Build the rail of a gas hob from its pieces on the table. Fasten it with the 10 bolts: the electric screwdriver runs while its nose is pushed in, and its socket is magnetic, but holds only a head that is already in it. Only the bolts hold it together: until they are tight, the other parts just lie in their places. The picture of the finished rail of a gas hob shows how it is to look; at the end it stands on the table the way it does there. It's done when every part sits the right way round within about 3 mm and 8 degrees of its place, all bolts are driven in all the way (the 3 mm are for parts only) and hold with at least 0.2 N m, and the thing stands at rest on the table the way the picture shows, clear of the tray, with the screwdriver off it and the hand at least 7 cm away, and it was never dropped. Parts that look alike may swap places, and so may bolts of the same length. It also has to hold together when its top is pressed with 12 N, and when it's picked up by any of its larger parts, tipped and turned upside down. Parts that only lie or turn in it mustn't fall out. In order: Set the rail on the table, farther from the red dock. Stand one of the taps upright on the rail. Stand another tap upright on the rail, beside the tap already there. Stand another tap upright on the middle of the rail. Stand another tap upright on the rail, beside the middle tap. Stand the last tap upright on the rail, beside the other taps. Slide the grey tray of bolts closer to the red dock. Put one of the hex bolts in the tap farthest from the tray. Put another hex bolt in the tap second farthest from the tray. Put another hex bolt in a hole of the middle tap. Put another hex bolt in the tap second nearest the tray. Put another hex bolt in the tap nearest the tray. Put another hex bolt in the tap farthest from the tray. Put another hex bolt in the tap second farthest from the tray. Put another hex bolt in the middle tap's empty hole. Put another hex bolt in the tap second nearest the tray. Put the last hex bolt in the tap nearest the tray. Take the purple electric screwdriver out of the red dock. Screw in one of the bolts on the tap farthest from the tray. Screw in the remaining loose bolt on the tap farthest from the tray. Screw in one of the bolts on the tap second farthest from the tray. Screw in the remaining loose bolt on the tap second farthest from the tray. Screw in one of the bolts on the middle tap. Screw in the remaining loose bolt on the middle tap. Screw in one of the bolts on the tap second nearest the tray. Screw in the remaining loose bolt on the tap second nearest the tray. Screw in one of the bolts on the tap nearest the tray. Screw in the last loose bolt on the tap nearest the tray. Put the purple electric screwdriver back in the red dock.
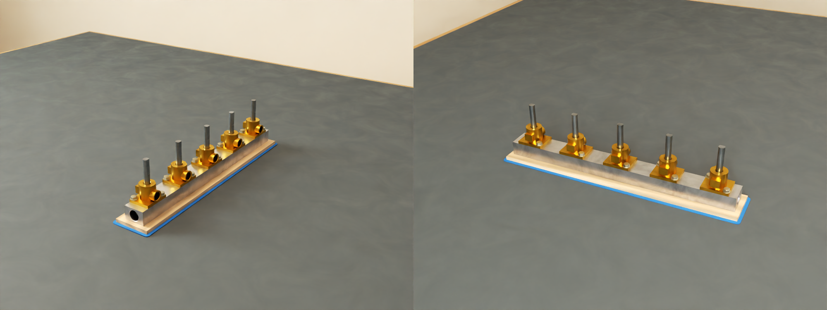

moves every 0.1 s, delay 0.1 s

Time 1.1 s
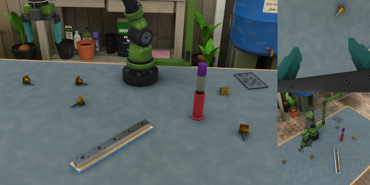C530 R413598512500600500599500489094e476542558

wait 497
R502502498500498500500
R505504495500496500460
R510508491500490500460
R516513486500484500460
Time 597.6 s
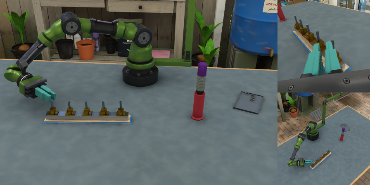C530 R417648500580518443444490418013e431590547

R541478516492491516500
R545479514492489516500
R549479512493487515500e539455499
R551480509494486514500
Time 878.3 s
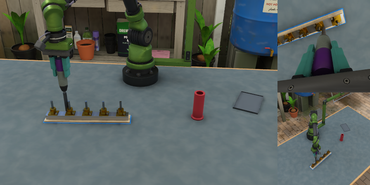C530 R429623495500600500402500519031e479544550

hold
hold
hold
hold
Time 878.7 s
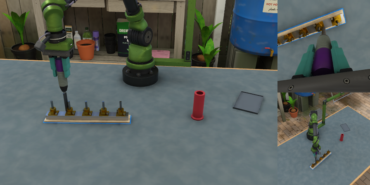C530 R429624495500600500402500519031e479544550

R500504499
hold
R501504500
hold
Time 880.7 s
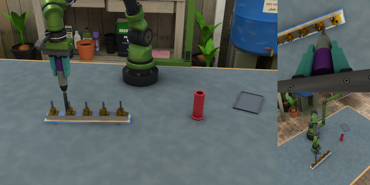C530 R429623495500600500402500519031e479544550

R496485490
R501490486
R508495484
R514500487
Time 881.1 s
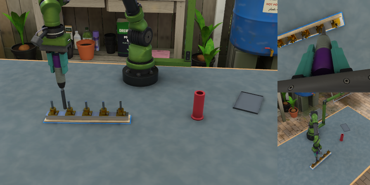C530 R429618490500600500402500519031e479545548

R517501494
R515502501
R508504504
R503503503
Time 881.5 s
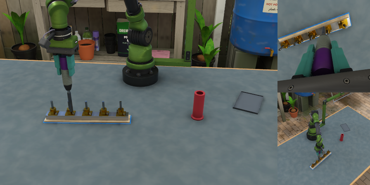C530 R435619488500600500402500519031e481544548

R501501502
hold
hold
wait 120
R500501500
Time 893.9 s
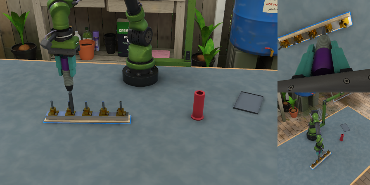C530 R436620489500600500402500519031e482544549

R499503500
R500503500
R500502500
R500502500
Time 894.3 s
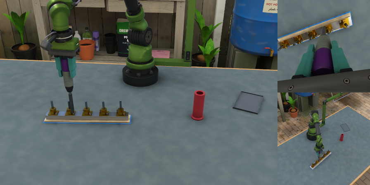C530 R436621489500600500402500519031e481544549

R500503500
R500505500
R500506500
R500506500
R501506501
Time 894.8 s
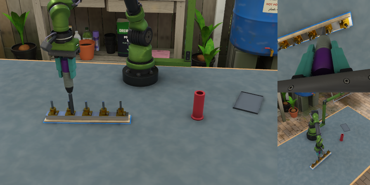C530 R435622489500600500402500519031e481544548

R501506501
R501506500
hold
hold
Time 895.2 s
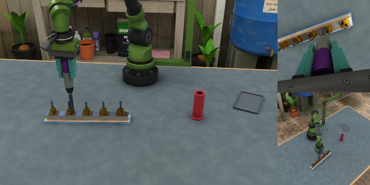C530 R436622489500600500402500519031e481544548

R499505500
hold
hold
R500504500
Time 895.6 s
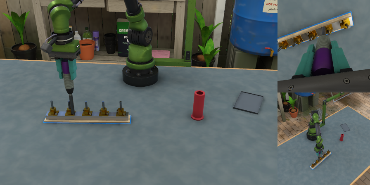C530 R436623489500600500402500519031e481544548

hold
R500505500
hold
hold
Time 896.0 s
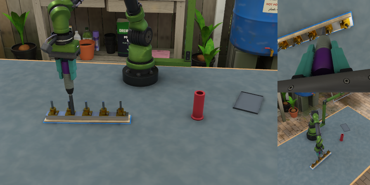C530 R436623489500600500402500519031e481544548

R499505500
hold
hold
R500504500
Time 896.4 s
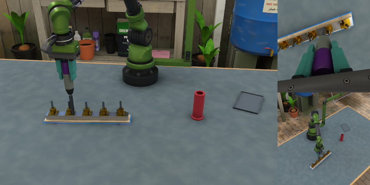C530 R436623489500600500402500519031e481544548

hold
R501504500
R501505500
hold
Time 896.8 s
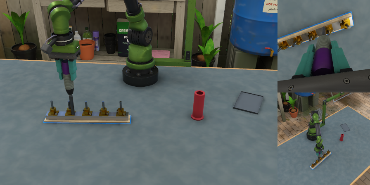C530 R436624489500600500402500519031e481544548

hold
hold
hold
hold
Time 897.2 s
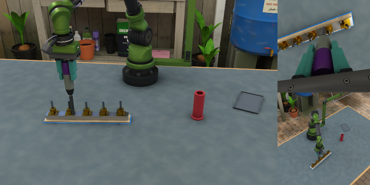C530 R436624489500600500402500519031e481544548

hold
hold
hold
hold
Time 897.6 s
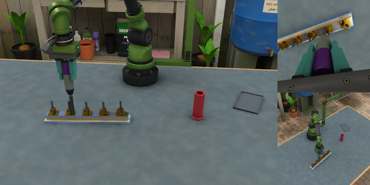C530 R436624489500600500402500519031e481544548

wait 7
R500502500
R500500501
R501495501
R502491502
R508488505
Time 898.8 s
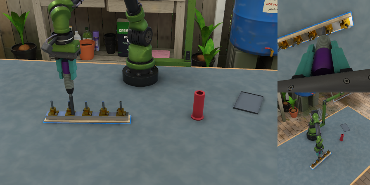C530 R436623489500600500402500519031e481544548

R513488508
R516493509
R517498509
R514501507
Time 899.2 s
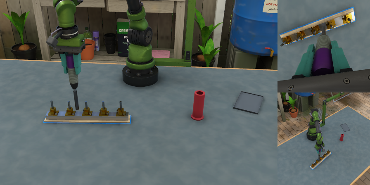C530 R441619492500600500402500519031e485542553

R508501504
R503501501
hold
hold
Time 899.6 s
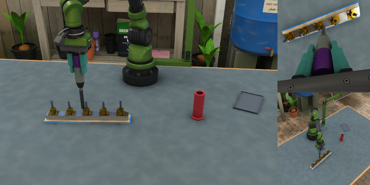C530 R445620494500600500402500519031e487540555

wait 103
R501500500
hold
R501501500
R501502500
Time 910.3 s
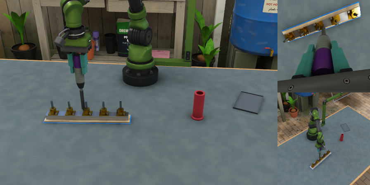C530 R445620494500600500402500519031e487540555

R501503500
R500502500
R500502500
R500503501
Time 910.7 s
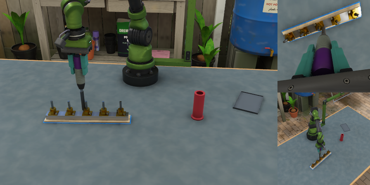C530 R445621494500600500402500519031e487540555

R501505501
R501506501
R500506501
R500507501
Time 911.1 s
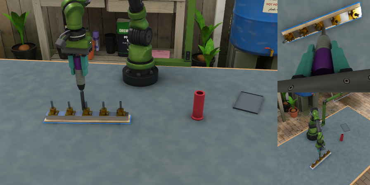C530 R445622494500600500402500519031e487540555

hold
R500505500
hold
hold
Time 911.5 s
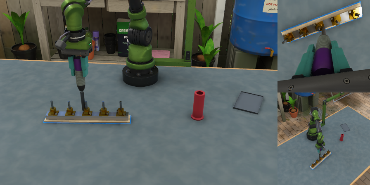C530 R445623494500600500402500519031e487541555

hold
R499505500
hold
R500504500
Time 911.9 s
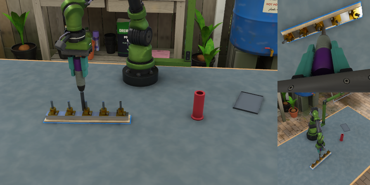C530 R445623494500600500402500519031e487541555

hold
R500505500
hold
hold
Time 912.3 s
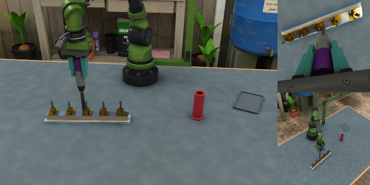C530 R445623494500600500402500519031e487541555

hold
R500505500
hold
hold
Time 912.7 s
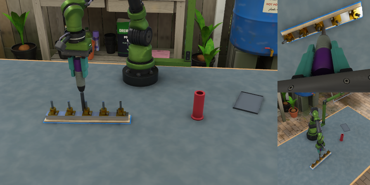C530 R445623494500600500402500519031e487541554

hold
hold
hold
hold
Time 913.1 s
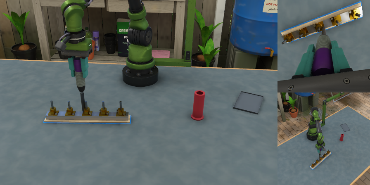C530 R445624494500600500402500519031e487541554

R499504501
hold
R500504500
hold
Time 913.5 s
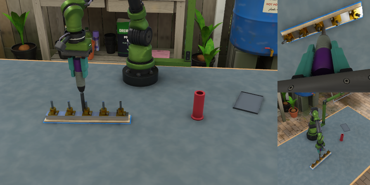C530 R445624494500600500402500519031e487541554

R501504500
hold
hold
hold
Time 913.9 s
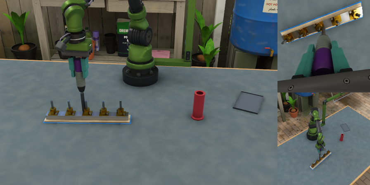C530 R445624494500600500402500519031e487541554

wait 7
R500503500
R500500500
R499496500
R498491500
R497486497
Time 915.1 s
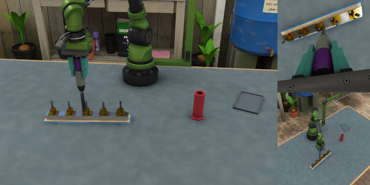C530 R445623494500600500402500519031e487541555

R496485491
R501491486
R508496484
R515499487
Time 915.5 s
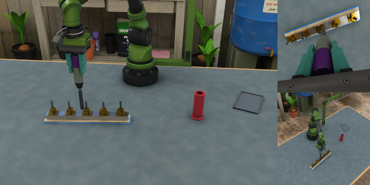C530 R445618490500600500402500519031e486541553

R518500494
R516502499
R509503502
R504503503
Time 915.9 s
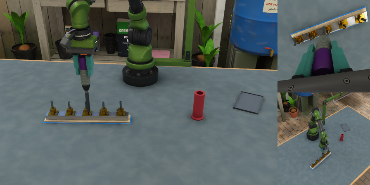C530 R451619487500600500402500519031e488541553

hold
hold
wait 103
R500501500
R500503501
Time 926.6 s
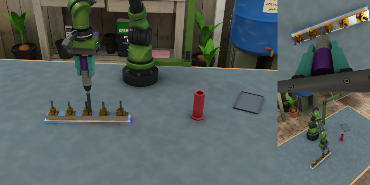C530 R452620488500600500402500519031e488541553

R500504501
R500503500
R500502500
R500503500
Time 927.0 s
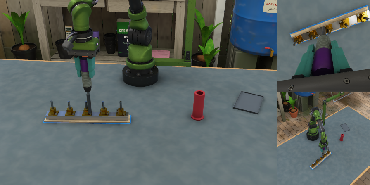C530 R452621488500600500402500519031e488541553

R500504500
R500506500
R500507500
R500507501
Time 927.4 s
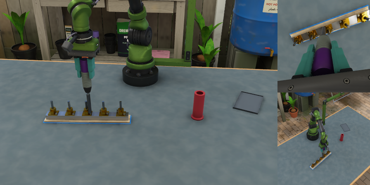C530 R452622488500600500402500519031e488541553

R500507501
hold
R500507500
hold
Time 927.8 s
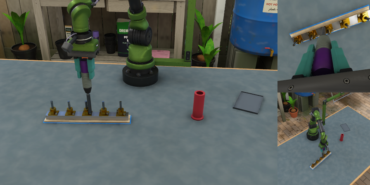C530 R451622488501600500402501519031e488541553

hold
R500505501
hold
hold
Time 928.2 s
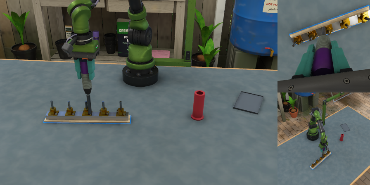C530 R452623488500600500402500519031e488541553

hold
R500505500
hold
hold
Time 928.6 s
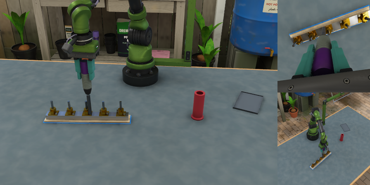C530 R452623488500600500402500519031e488541553

hold
hold
R500504501
hold
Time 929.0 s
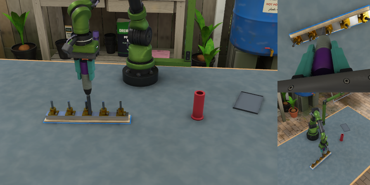C530 R452623488500600500402500519031e488541552

hold
R500504500
R500505500
hold
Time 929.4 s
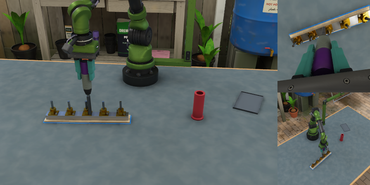C530 R452624489500600500402500519031e488541553

hold
hold
hold
hold
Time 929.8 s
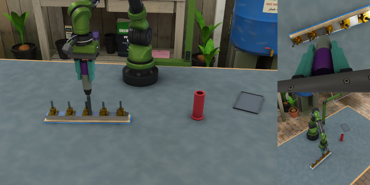C530 R452624488500600500402500519031e488541552

hold
hold
hold
hold
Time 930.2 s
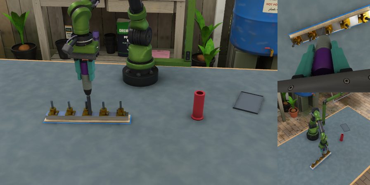C530 R452624488500600500402500519031e488541552

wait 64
R499501501
R500498501
R501494501
R504490502
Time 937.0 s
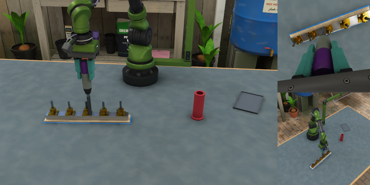C530 R452623489500600500402500519031e488541553

R509487506
R515489509
R517494510
R516498509
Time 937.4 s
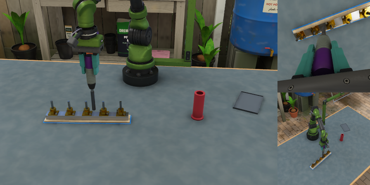C530 R456619491500600500402500519031e490540557

R511501506
R506502502
R503501501
hold
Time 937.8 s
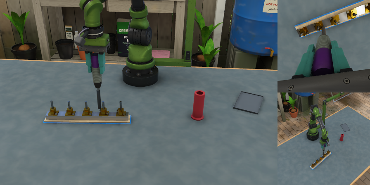C530 R460620494500600500402500519031e492539560

hold
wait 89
R500500499
R501502499
R501503499
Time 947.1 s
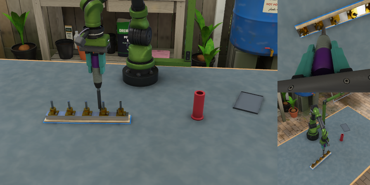C530 R461620493500600500402500519031e492539560

R501503499
R501502500
R500501500
R500503500
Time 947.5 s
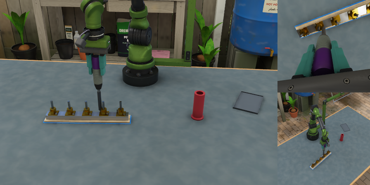C530 R461621493500600500402500519031e492539560

R500504500
R500505501
R500505501
R501506501
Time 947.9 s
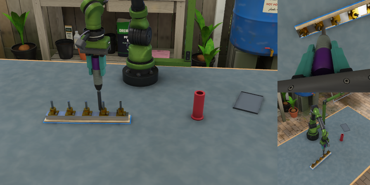C530 R461622493500600500402500519031e492539560

R501506500
hold
R500506500
R500505500
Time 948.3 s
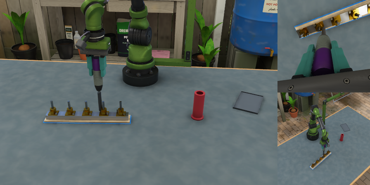C530 R461623493500600500402500519031e492539560

hold
hold
R499505500
hold
